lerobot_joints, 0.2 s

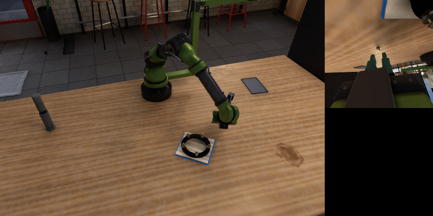R joints -7 50 17 82 -13 94 11, 350 216 49, -59 27 -76, -42 -91 0, 20. Camera 1023 -227 782, -74 19 -65, 26 96 -2
{"j1.pos": -6.7, "j2.pos": 50.3, "j3.pos": 17.3, "j4.pos": 82.4, "j5.pos": -12.7, "j6.pos": 93.7, "j7.pos": 11.1, "grip.pos": 22}

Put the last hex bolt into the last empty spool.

{"j1.pos": -6.6, "j2.pos": 51.7, "j3.pos": 17.1, "j4.pos": 81.6, "j5.pos": -12.4, "j6.pos": 93.6, "j7.pos": 11.1, "grip.pos": 22}
